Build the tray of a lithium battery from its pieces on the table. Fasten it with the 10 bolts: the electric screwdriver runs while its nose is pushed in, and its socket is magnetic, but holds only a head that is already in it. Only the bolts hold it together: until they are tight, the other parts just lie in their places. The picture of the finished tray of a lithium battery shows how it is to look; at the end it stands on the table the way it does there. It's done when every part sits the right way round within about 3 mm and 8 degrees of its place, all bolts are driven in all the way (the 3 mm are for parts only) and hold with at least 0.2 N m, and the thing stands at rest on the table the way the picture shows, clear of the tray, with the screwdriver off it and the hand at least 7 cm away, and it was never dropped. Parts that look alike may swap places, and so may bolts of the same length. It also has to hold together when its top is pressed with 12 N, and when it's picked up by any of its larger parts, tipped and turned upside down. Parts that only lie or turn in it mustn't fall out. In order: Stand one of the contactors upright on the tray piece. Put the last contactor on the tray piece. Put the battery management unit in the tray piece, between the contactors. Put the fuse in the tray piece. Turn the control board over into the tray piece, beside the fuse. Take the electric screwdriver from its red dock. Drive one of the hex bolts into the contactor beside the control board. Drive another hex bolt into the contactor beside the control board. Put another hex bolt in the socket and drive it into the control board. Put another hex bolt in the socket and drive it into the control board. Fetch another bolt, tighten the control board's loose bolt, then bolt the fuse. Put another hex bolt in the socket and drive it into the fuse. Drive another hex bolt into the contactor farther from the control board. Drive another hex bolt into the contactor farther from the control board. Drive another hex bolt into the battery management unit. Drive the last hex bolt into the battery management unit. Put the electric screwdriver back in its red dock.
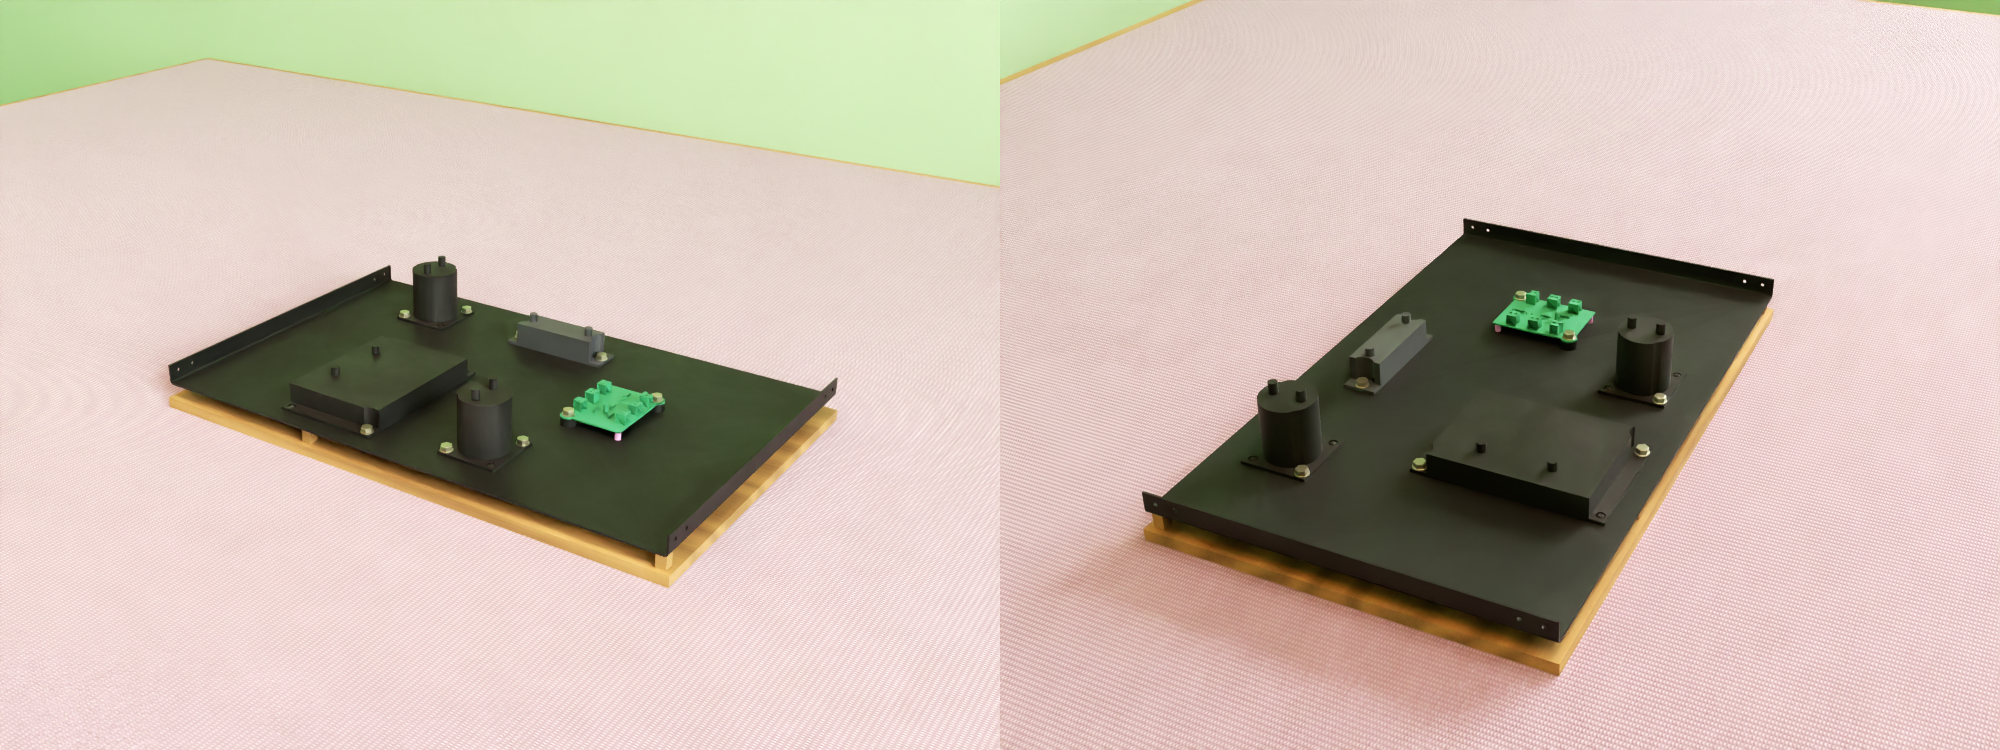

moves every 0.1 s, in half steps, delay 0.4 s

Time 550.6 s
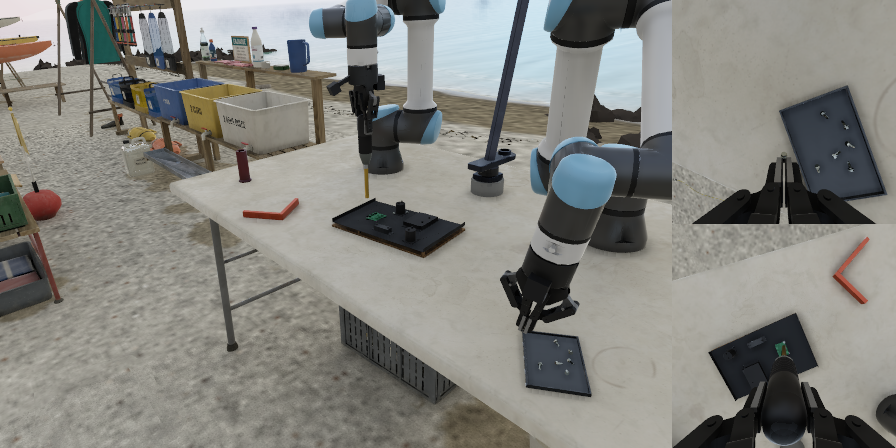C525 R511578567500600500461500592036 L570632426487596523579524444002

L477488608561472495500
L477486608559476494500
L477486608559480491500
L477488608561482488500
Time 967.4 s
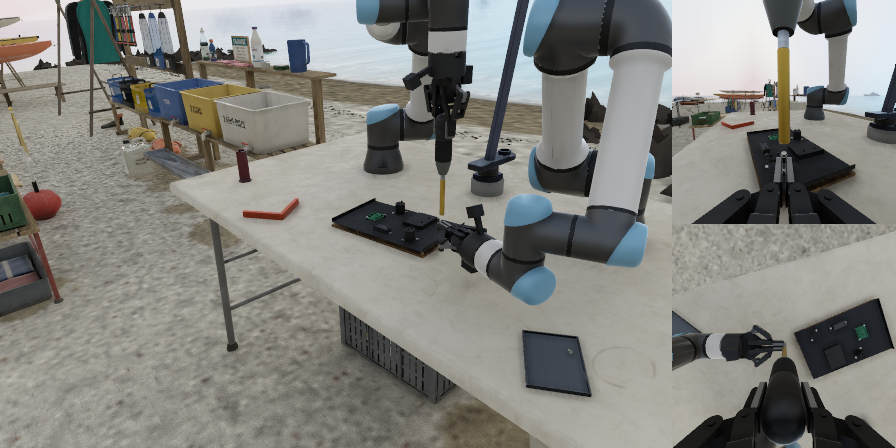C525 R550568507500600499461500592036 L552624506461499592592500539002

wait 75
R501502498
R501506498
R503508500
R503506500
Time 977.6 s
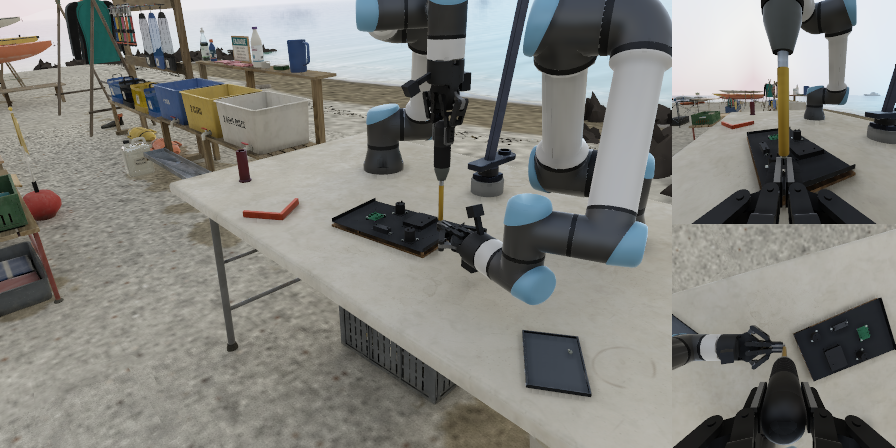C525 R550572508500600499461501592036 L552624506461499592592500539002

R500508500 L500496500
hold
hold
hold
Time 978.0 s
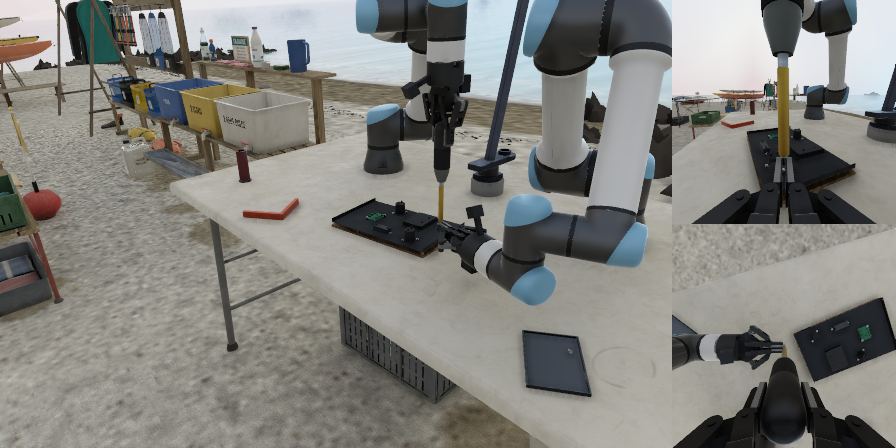C525 R550572508499600499461501592036 L552625506461500592592500539003

hold
R501502498
R501498498 L499498502500500500505
R501496498
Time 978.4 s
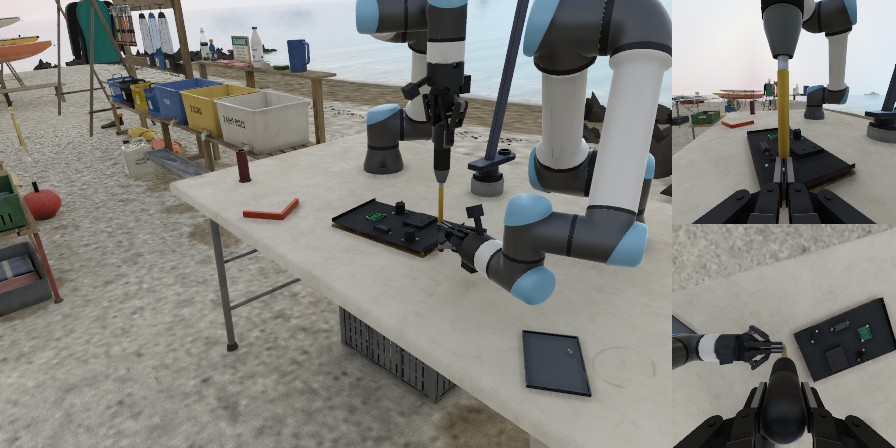C525 R550573508500600499461500592036 L552625506461500592592500539003

R501496498
hold
R500496500 L500498500
L500500500
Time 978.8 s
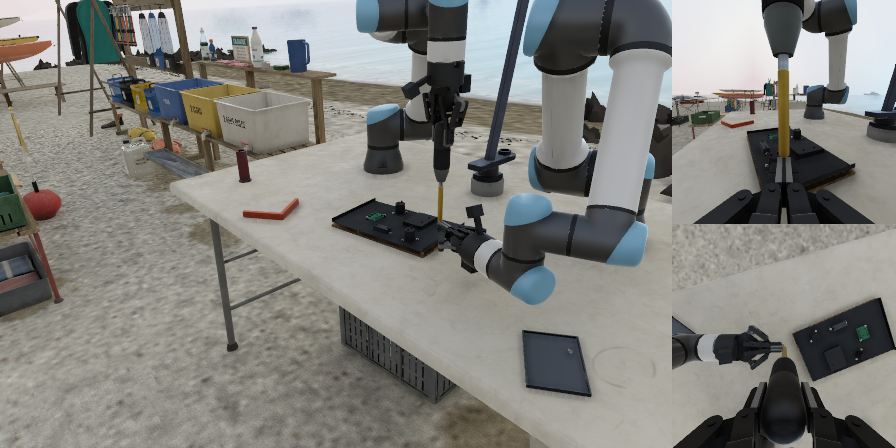C525 R550572508499600500461499592036 L551624506461500592592500539001

R500498500500500500500 L500500500
hold
hold
hold
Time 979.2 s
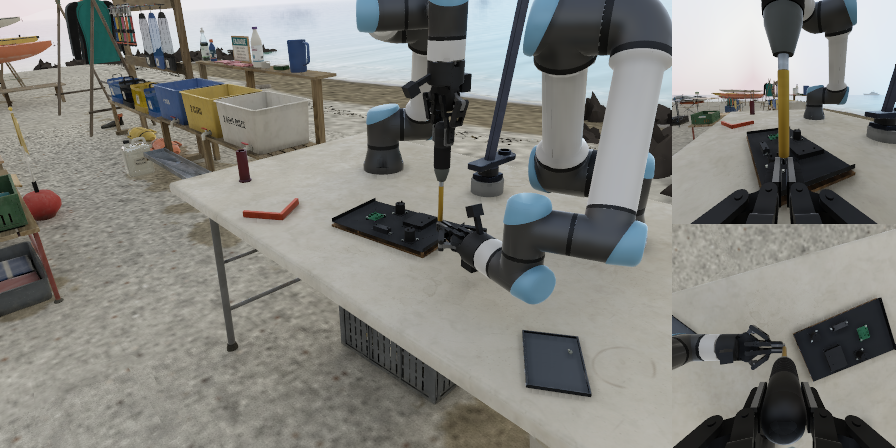C525 R550572508499600500461500592036 L551624506461500592592500539004

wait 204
L500500500500500500506
hold
hold
hold
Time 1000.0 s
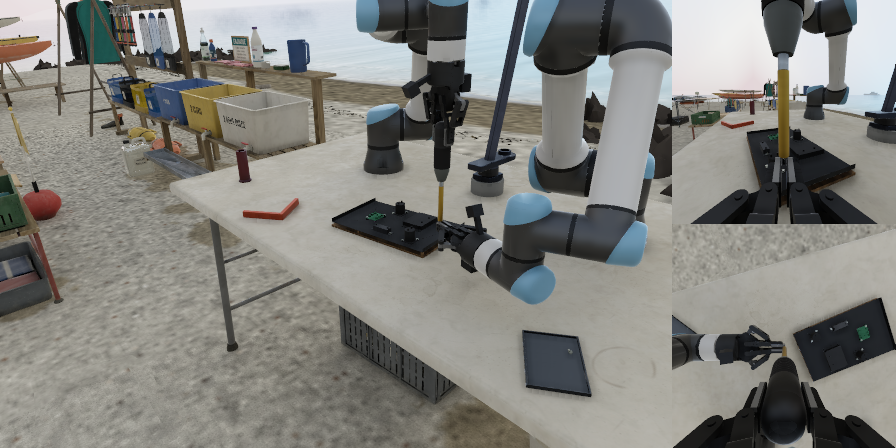C525 R550572508499600500461500592036 L551624506461500592592500539005

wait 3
L501500496
R499494502 L503498492
R500488500 L508498483499500502500
R499484504 L512500474494500505503
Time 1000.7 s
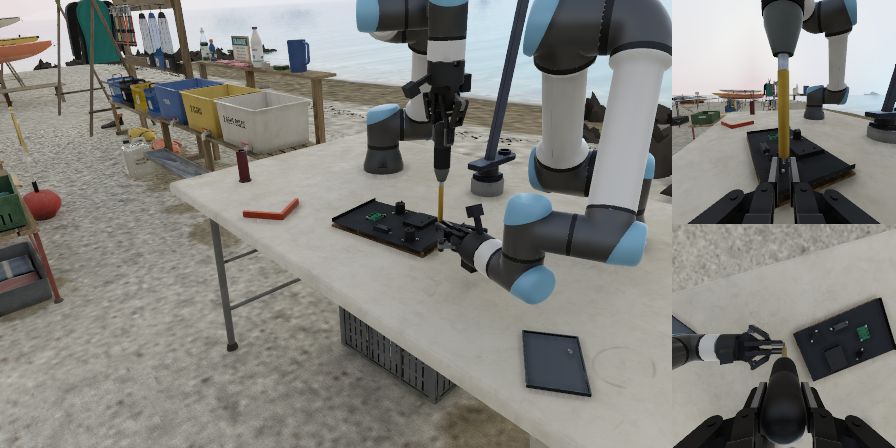C525 R550572508499600500461500592036 L551624506461500592592500539011

R498490519 L515504466484500515503
R495496536 L519504462474502525497
R493512560 L520504460465504534500
R488524580 L518504459459508539500
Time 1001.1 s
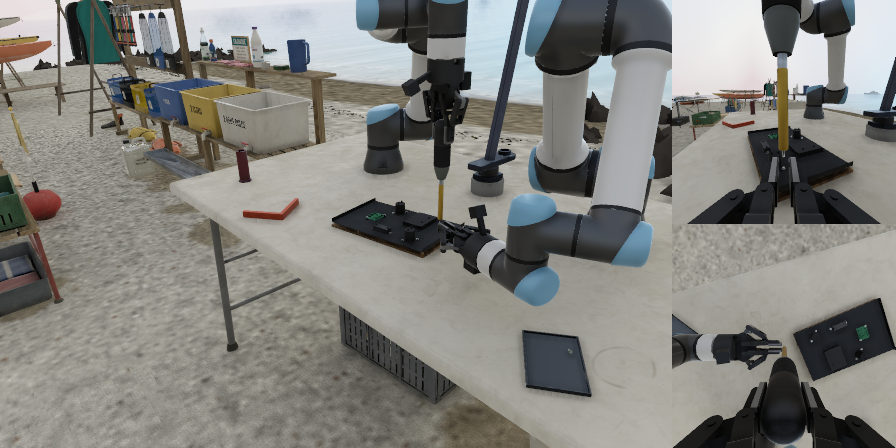C525 R550571508499600500461500592036 L553624503461500592592502539011

R482530591 L517506460455510541500
R481530596 L517506460455512541500
R484530588 L519504462456514539500
R485530574 L518504459456516539500
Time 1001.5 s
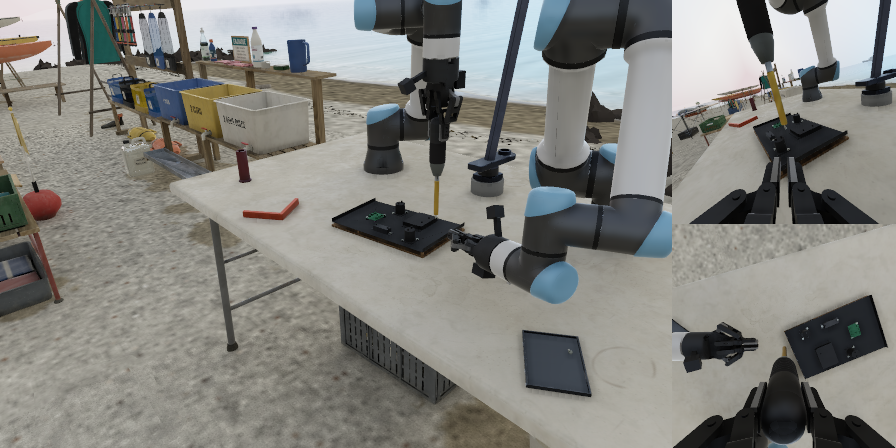C525 R548573521499600499461500592036 L557625493462514591589534531008

R491534546 L519504457456520539500
R495538524 L519504457454524538500
R498534509 L518504459455524537500
R499526502 L521504458458526536500
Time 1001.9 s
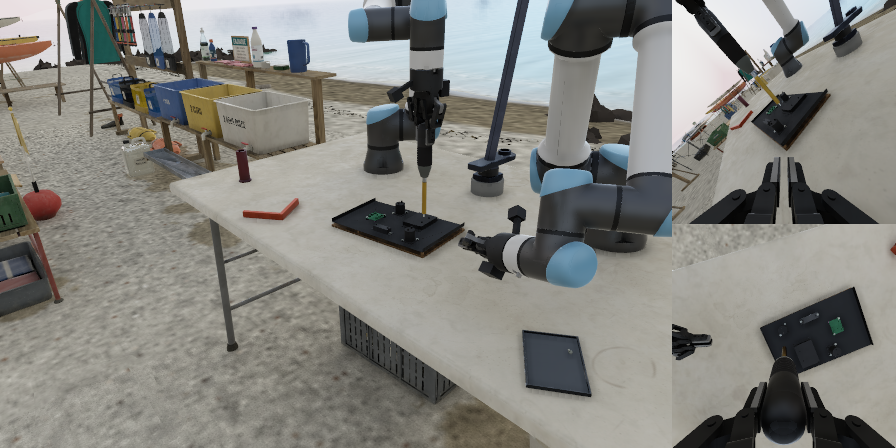C525 R545580538500600499461501592036 L561626485463531588577563510007

R498516499 L521506458459530535500
R500506497 L517504458459532532500
L518504459459532532500
R500498500 L520504460460534530500
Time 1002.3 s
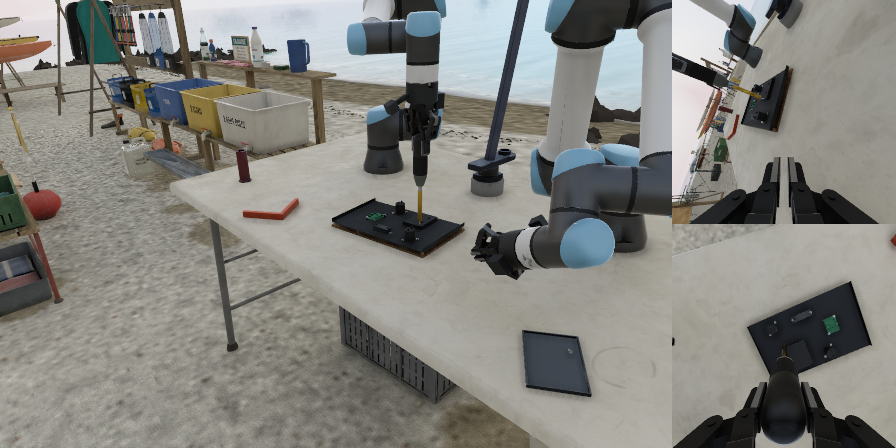C525 R544588543499600500461500592036 L565627476466549581553581474007

L521504458460538527500
L521504458461540526500
L521504458461542526500
L521504458462542524500
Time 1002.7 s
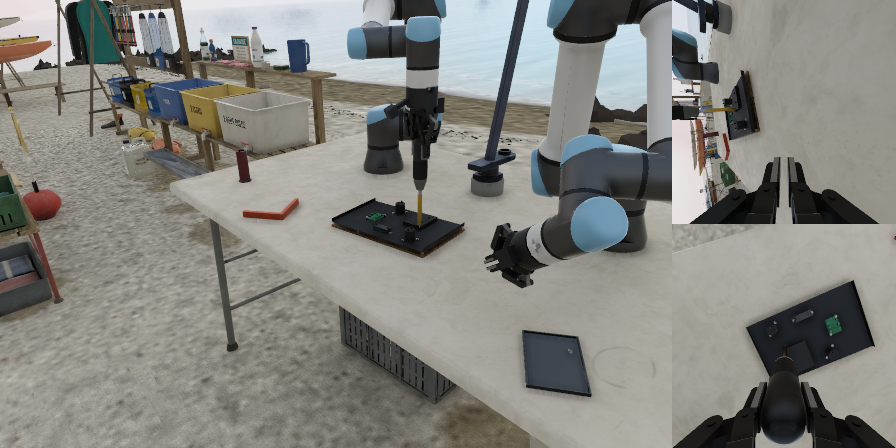C525 R544590543499600500461500592036 L570628467471564571521577440007

L521504458464544521500
L519506457464546518500
L517506458464548518500
L517504458465550517500
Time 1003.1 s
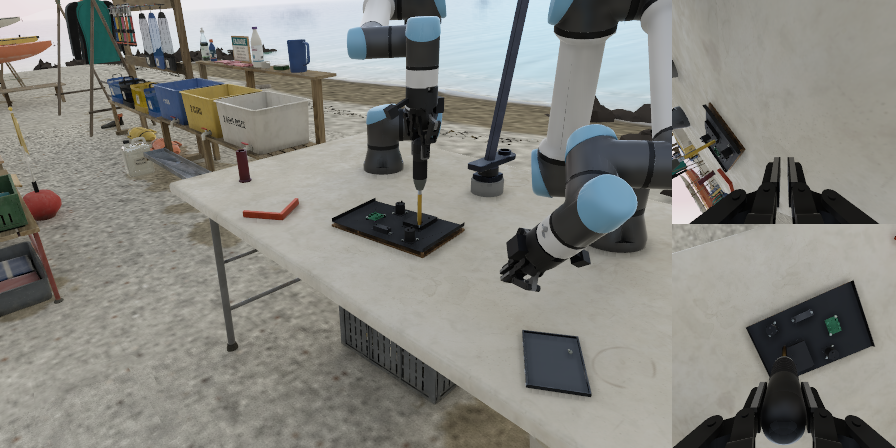C525 R544590543499600500461500592036 L575629456477579556480553418007

L521504456468550513500
L519506457467550511500
L521504458468552509500
L520502460471554506500
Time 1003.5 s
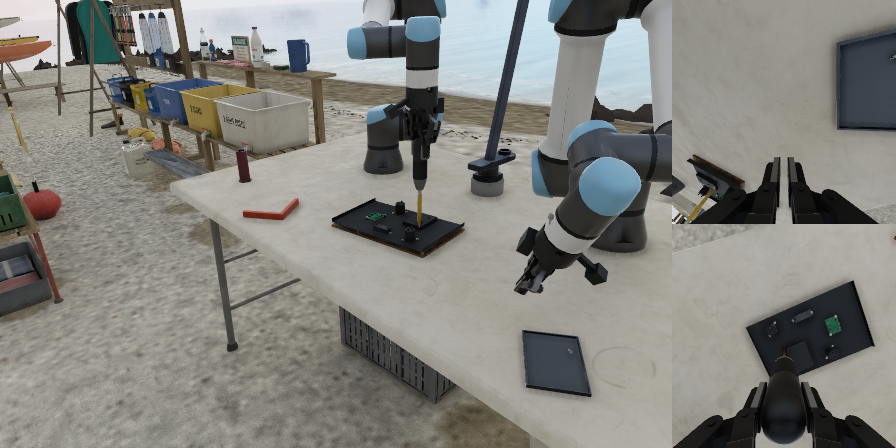C525 R544590543499600500461500592036 L579630448482588544448529420007

L519502457470554503500
L518504456470556503500
L519504457473556500500
L518504459475554497500
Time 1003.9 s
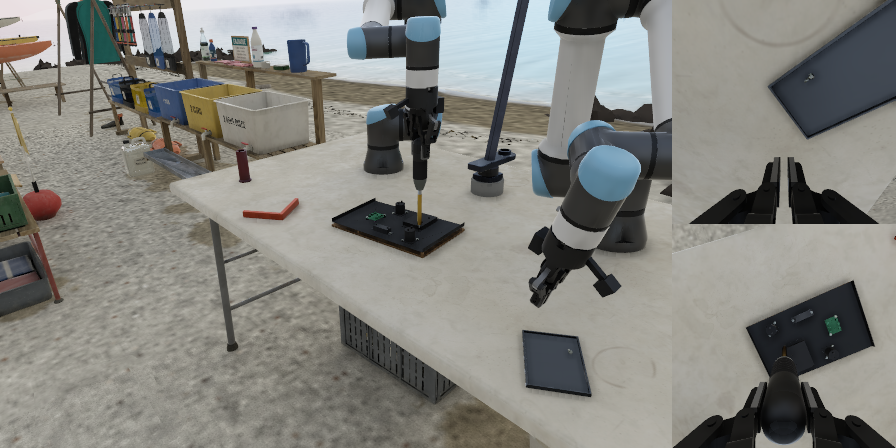C525 R544590543499600500461500592036 L584630438488595528419507442007

L516508465478548496500
L514516471481538496500
L510522483488522496500
L505522494494510498500
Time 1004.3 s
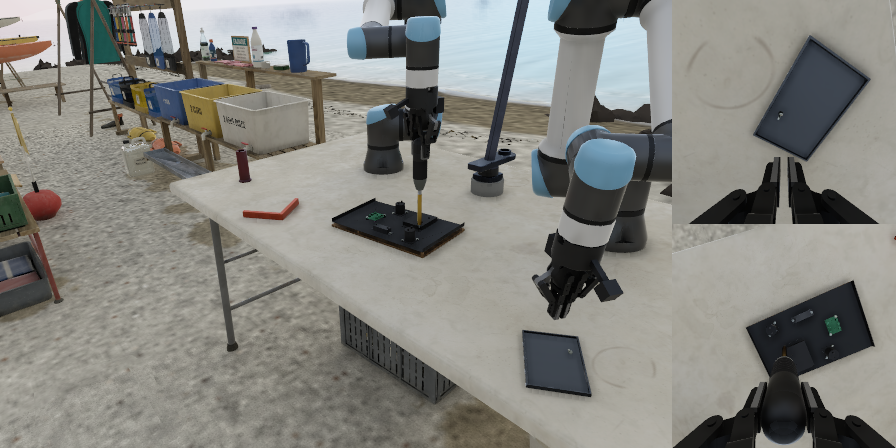C525 R544590543499600500461500592036 L588631427496600509401498486007

hold
L500504500
L500500500500500500500
hold
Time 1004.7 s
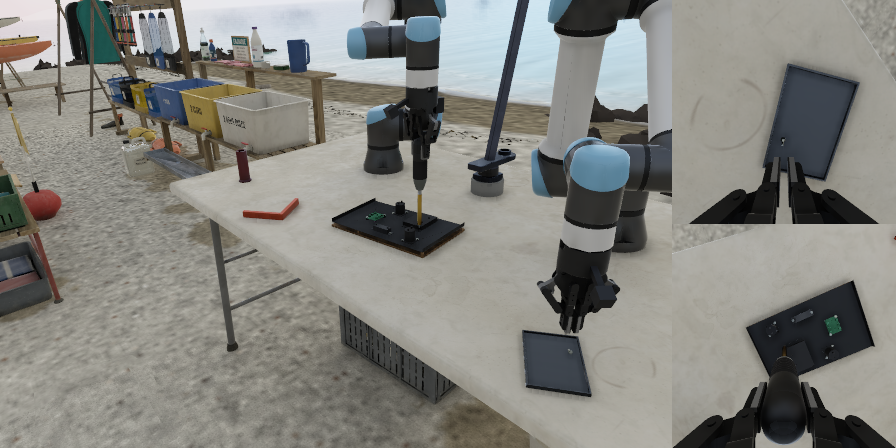C525 R544590543499600500461500592036 L591634423499600500400499505007

hold
hold
hold
hold
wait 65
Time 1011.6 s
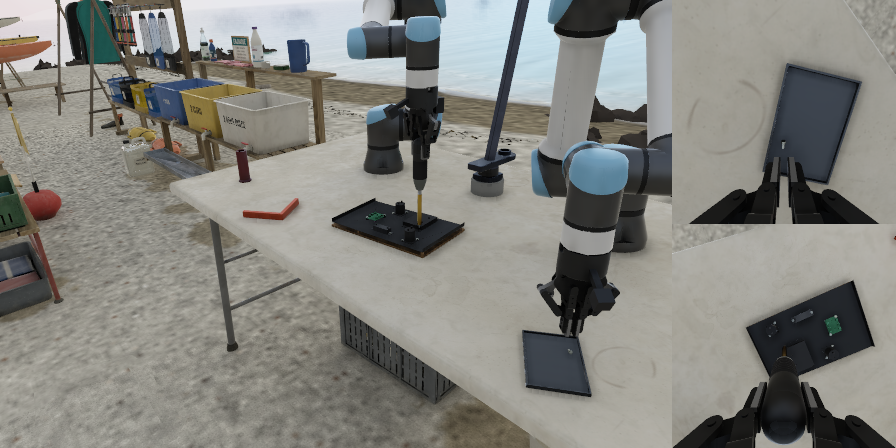C525 R544590543499600500461500592036 L591635423499600500400499506007

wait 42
R500500500
R499502502
R499504502
R499506502
R500506500
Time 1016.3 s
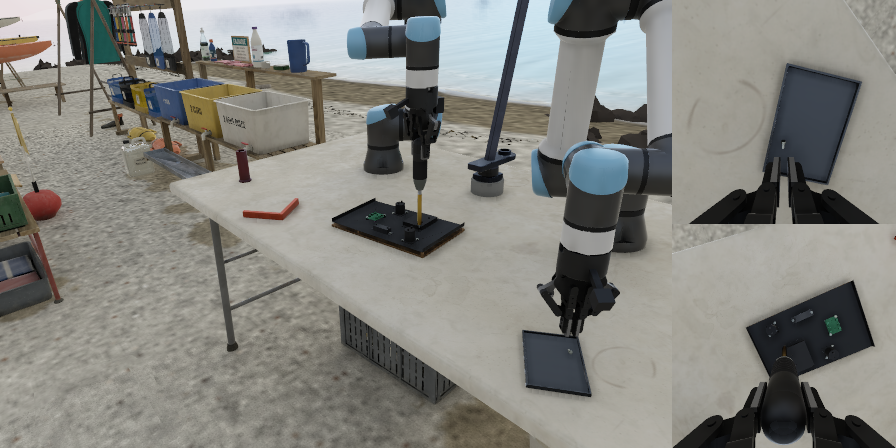C525 R544590543499600500461500592036 L591635423499600500400499506007

R500504500
R500502500
R500502500
R500502500
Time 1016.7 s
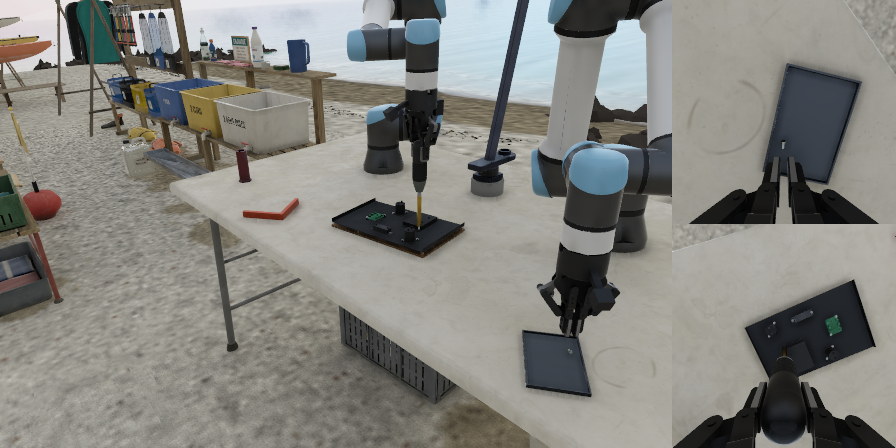C525 R544591543499600500461500592036 L591635423499600500400499506007

R500502500
hold
hold
hold
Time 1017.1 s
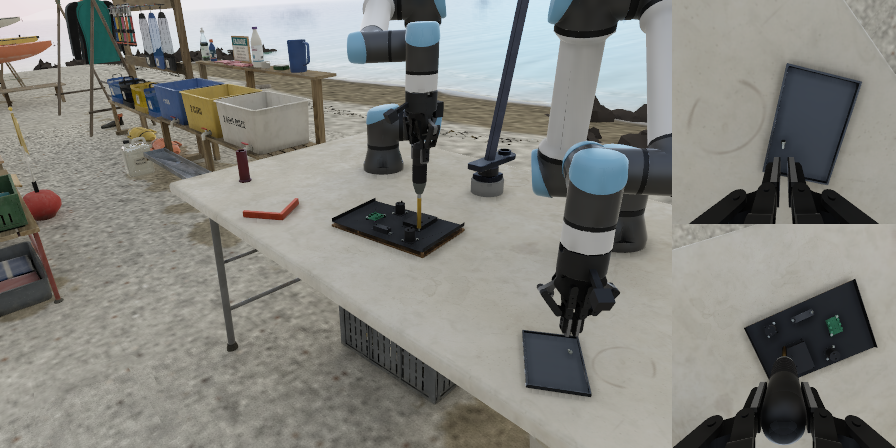C525 R544593543499600500461500592036 L591635423499600500400499506007

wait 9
L500500500500500500493
L500500500500488500500
R500502500 L500502500500474500500
R500506500 L501502498500458500500
R500508500 L503500500500444500500
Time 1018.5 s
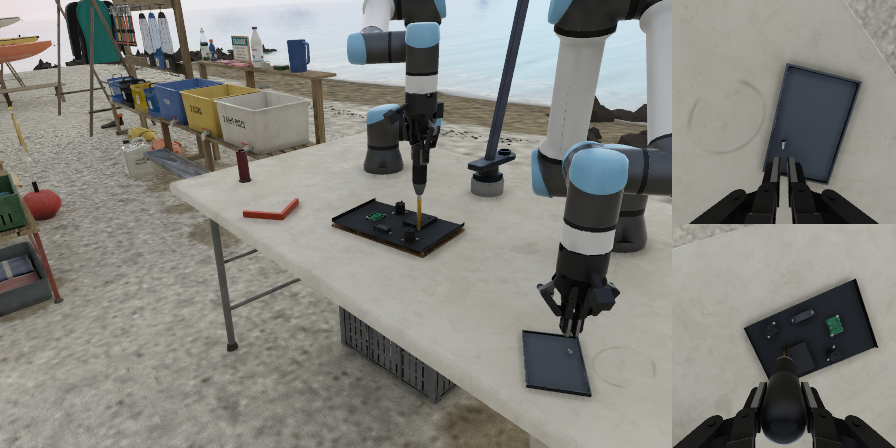C525 R544593543499600500461500592036 L591635423499600500400499506007

R502508501 L503500500500440500500
L502500497501440498500
R500506500 L502500497501438498500
R500508500 L501500498500438500500
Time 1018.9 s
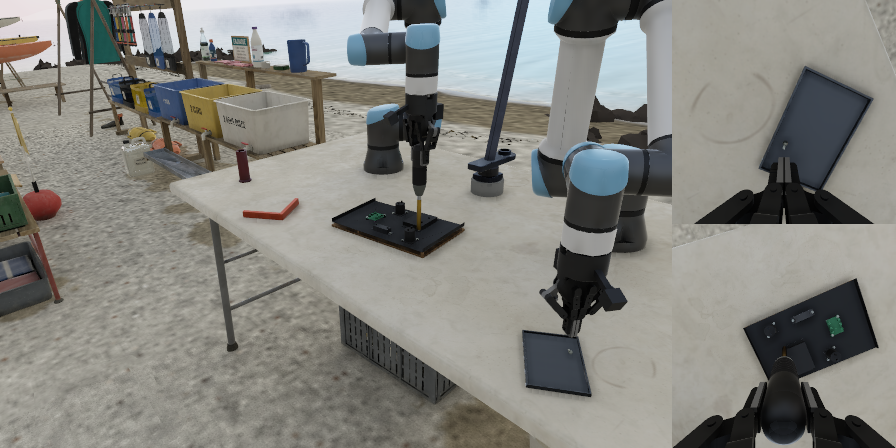C525 R544594543499600500461500592036 L591636423500600499402499481000

L501500498500438500500
R502508501 L502500497500438500500
R502508501 L502500497500438500500
R502510501 L501500498500438500500
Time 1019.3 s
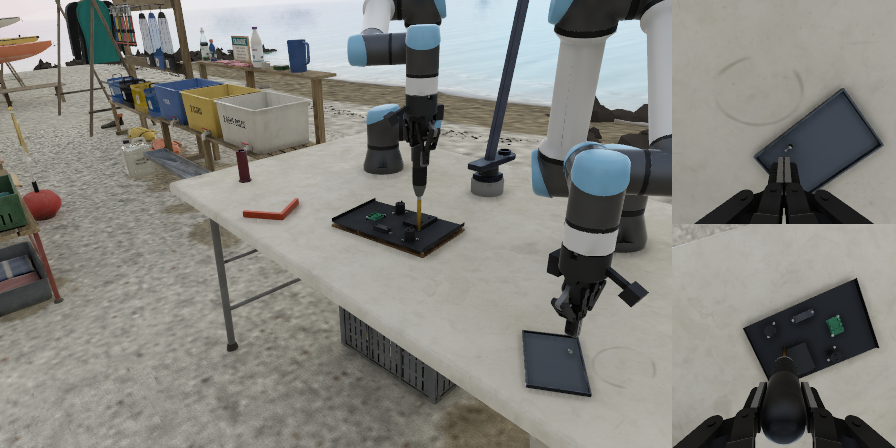C525 R544594543499600500461500592036 L591635422500600500421500438000

L503500500500438500500
L504500498500438500500
L501500498501438498500
R500508503 L500500500501440498500
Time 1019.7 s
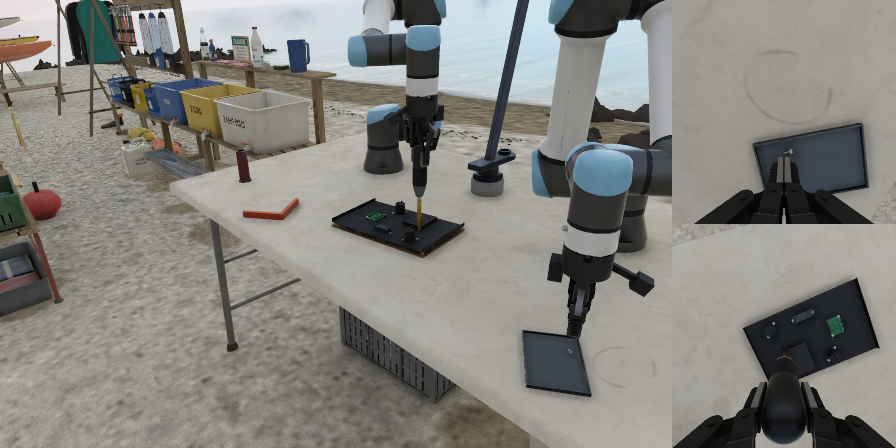C525 R544595543499600500461500592036 L592635422500600500458500409000

L501500498500440500500
R502510501 L504500498500438500500
L504502498500438500500
L502502497500438500500
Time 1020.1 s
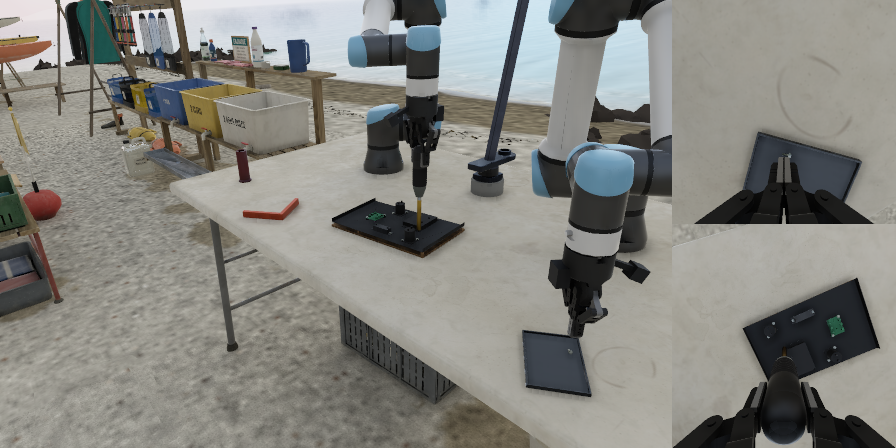C525 R544595543499600500461500592036 L592635422500600500505500400000

R500510500 L502500497500438500500
L501500498500438500500
L503500500500440500500
L503500500501438498500
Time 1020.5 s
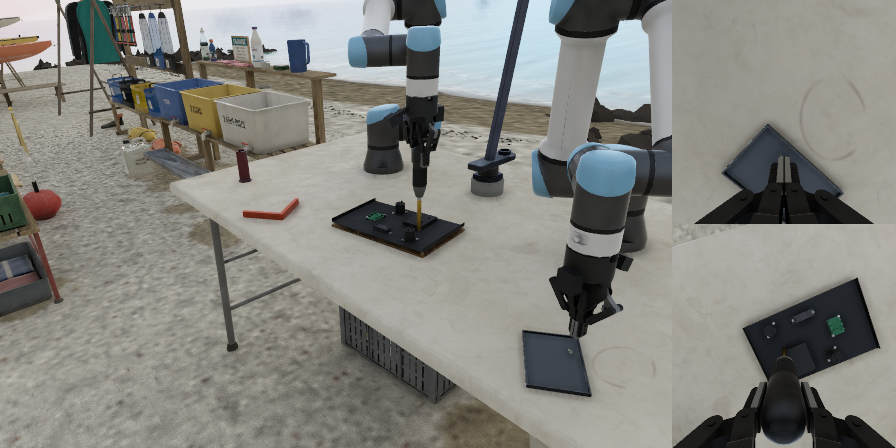C525 R544595543499600500461500592036 L592636421500600500550500413000

L502500497501438498500
L501500498500438500500
L501500498500438500500
L502500497500438500500
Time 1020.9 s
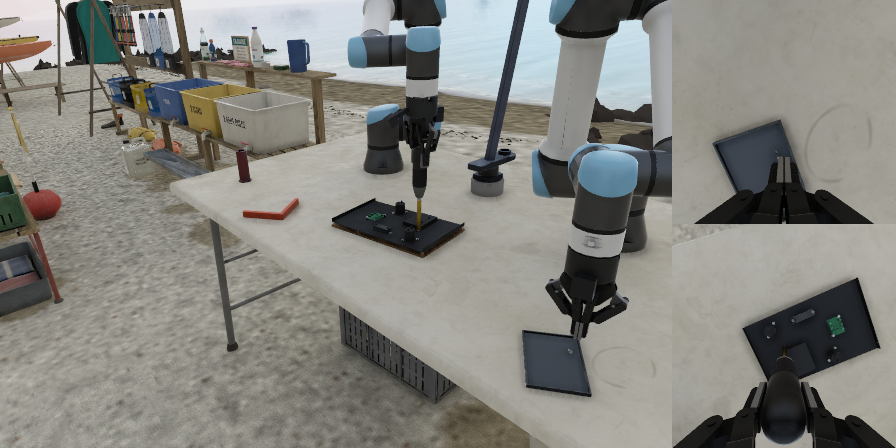C525 R544595543499600500461500592036 L593636421500600500584500446000

L502502497500438500500
L502502497500438500500
L504500498500438500500
L504498498500438500500
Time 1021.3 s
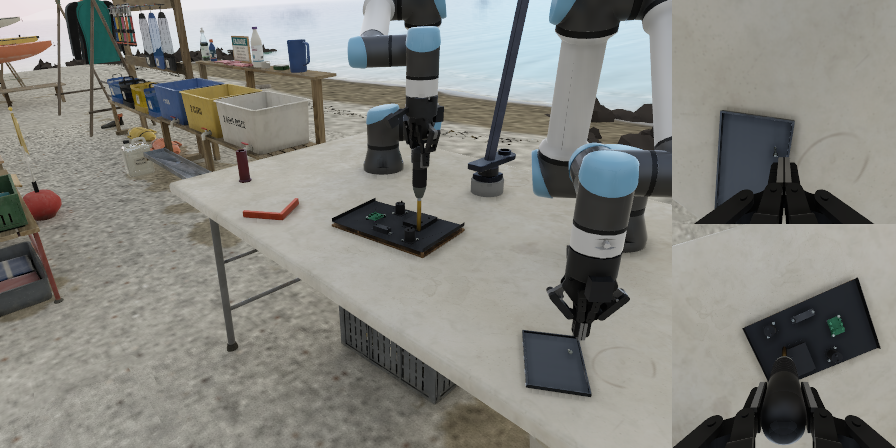C525 R544595543499600500461500592036 L593636420500600501600500497000

L501498498500438500500
L501500498500438500500
L504502498500438500500
L504502498500438500500
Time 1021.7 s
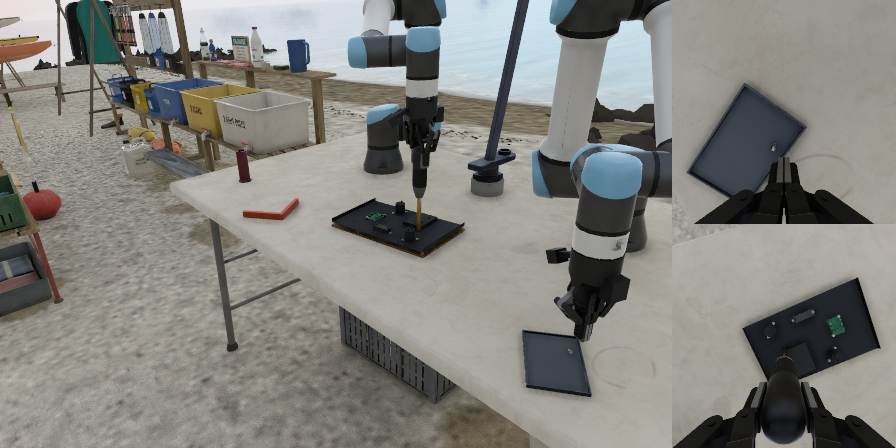C525 R544595543499600500461500592036 L594636419500600501593500538000

L503500500501440498500
L501502498501442498500
L500508500500454500500
L500514500500468500500
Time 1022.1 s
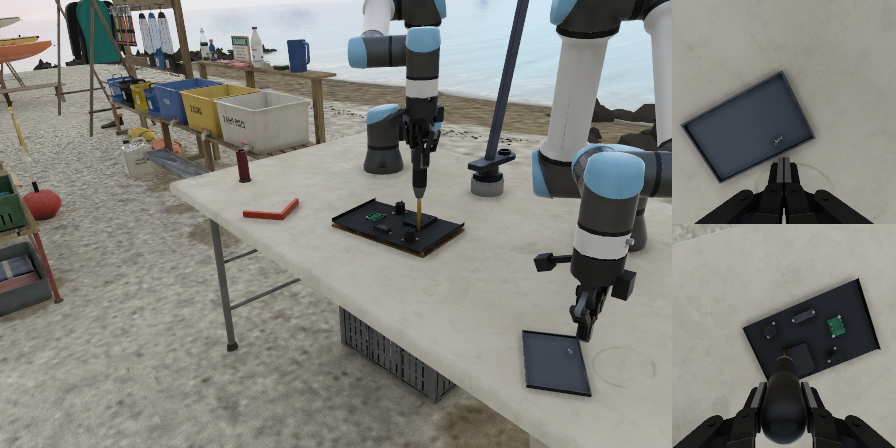C525 R544595543499600500461500592036 L595636419499600500565500576000

L500518500500484500500
L501518498
L501514498
hold
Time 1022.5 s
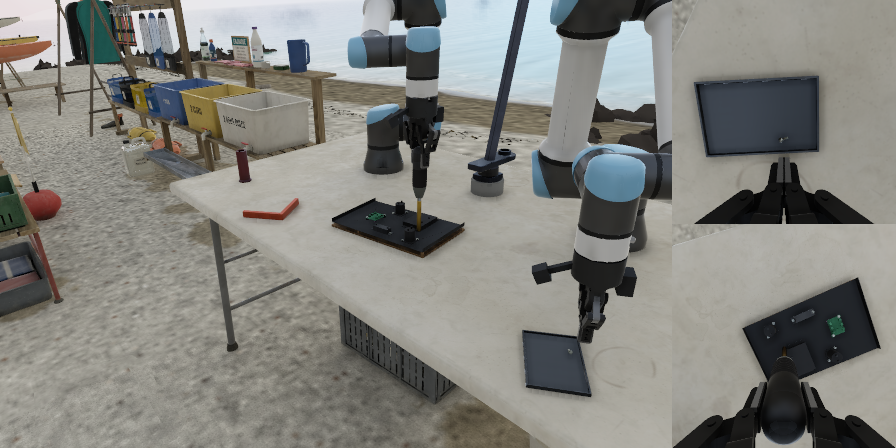C525 R544595543499600500461500592036 L595637419499600501531500595000

hold
hold
hold
hold
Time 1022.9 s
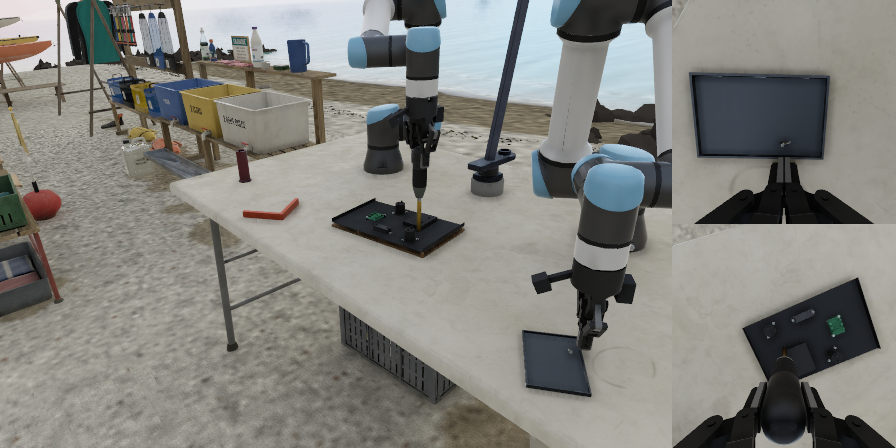C525 R544595543499600500461500592036 L595640418499600501527499596000

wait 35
R499504502 L500502500
R499498502 L500504500
R500490500 L500506500
R501482498 L500508500
R501464498 L500508500
R501450498 L499506502500498500500
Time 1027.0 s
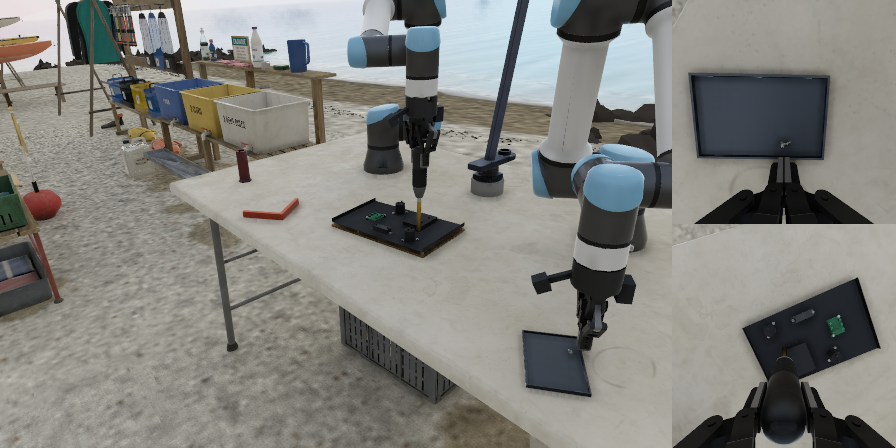C525 R543595543499600500461500592036 L595641418499600501527500596000

R500448497 L496504502
R498454499 L494502501
R500472500 L493500502
L490500503
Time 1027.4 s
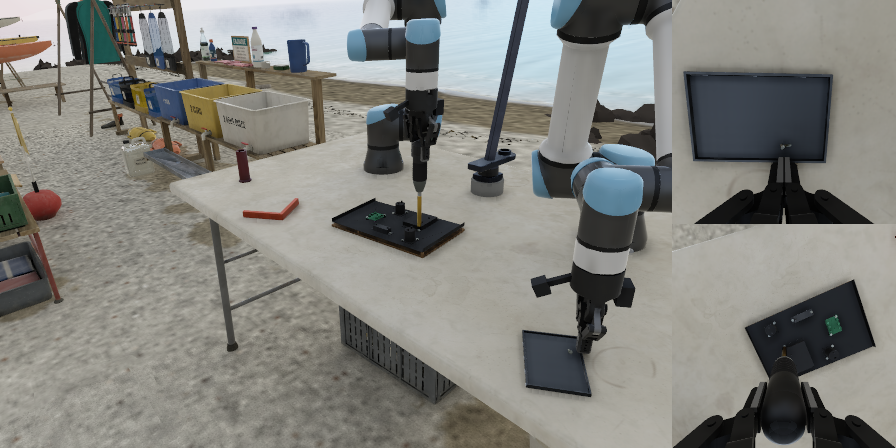C525 R544588543499600500461500592036 L595642418499600501526500596000

R500498500 L488500503
L488500503
L488498503
L488500503
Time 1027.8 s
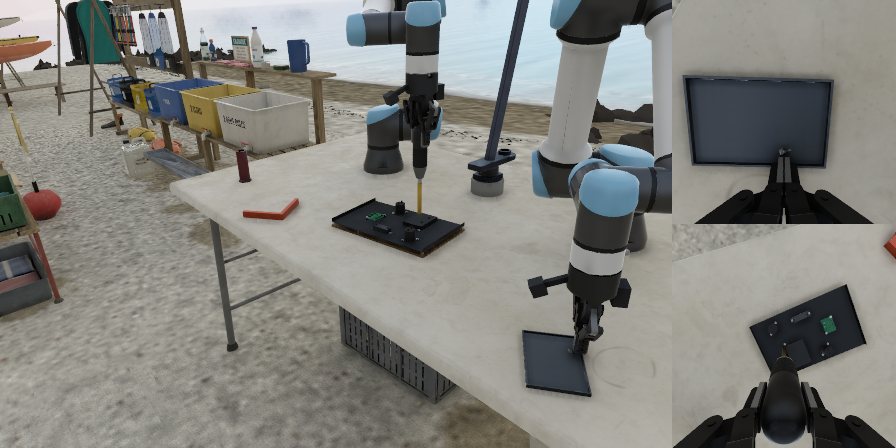C525 R544582543499600500461500592036 L594642419499600501526500597000

L488500503
L488500503
L488498503
L490500503
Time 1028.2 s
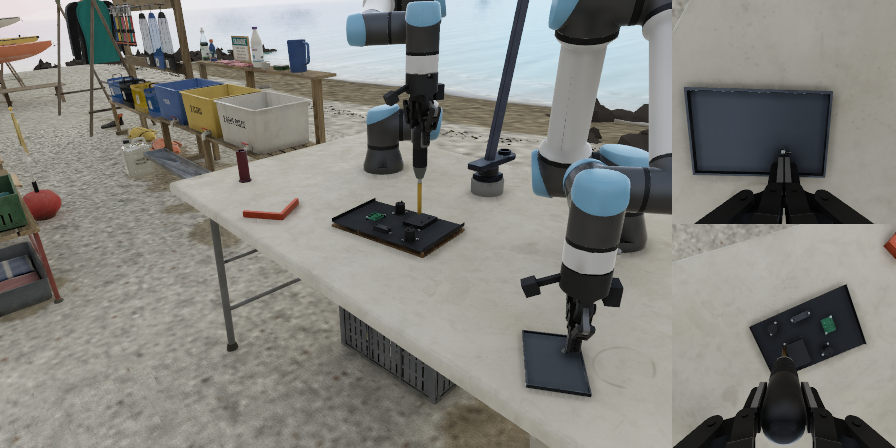C525 R544582543499600500461500592036 L591642420499600501526500597000

L492500501
L494498501
L499494502
L502492501
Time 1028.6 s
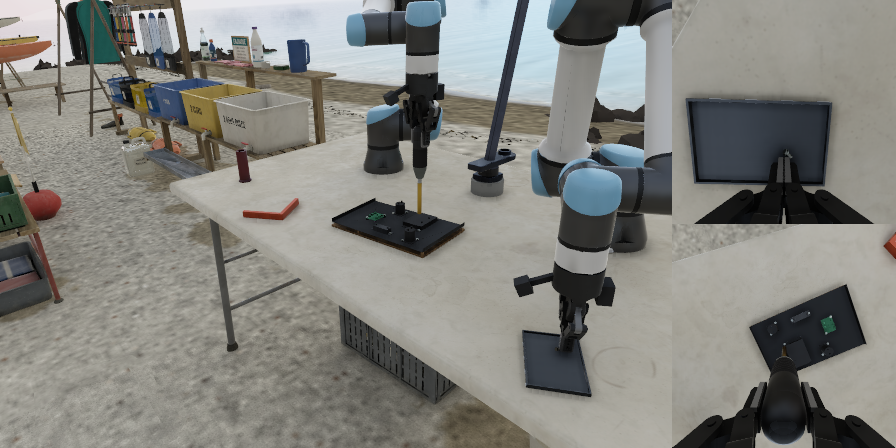C525 R544582543499600500461500592036 L588642420499600501526500597000

L503492500
L501494498
L501496498
hold
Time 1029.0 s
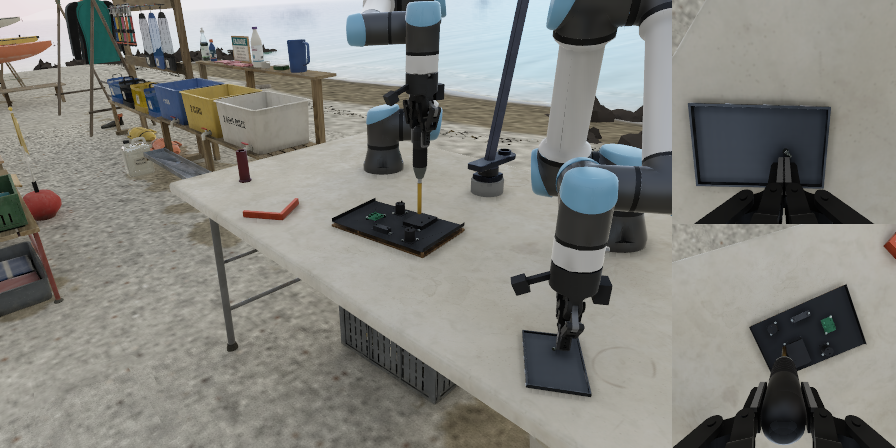C525 R544582543499600500461500592036 L587642421499600501526500597000

hold
hold
hold
hold
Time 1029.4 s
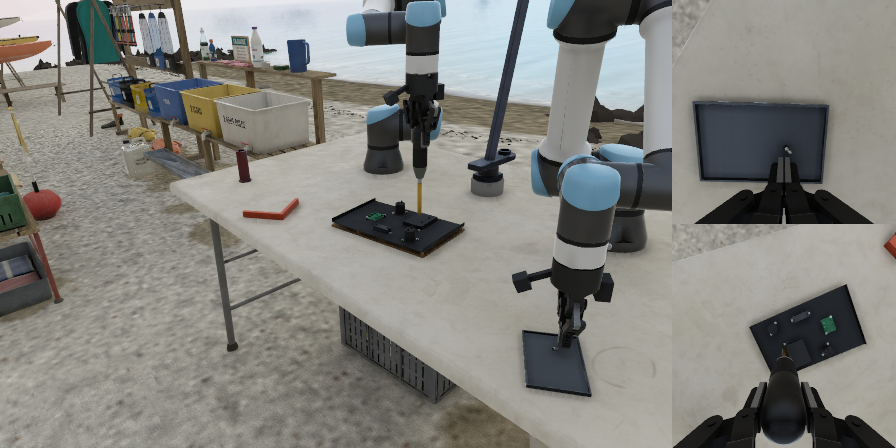C525 R544582543499600500461500592036 L588640420499600501526500597000

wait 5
L499496502
L499490502
L500484500
L500480500500500500514
L501480498500500500509
L501482498
hold
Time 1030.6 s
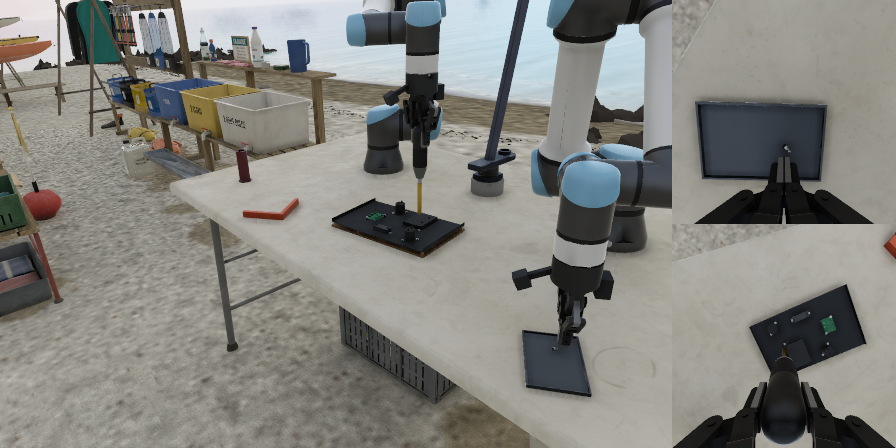C525 R544582543499600500461500592036 L588639421499600501526500597000

L500496500
hold
hold
hold
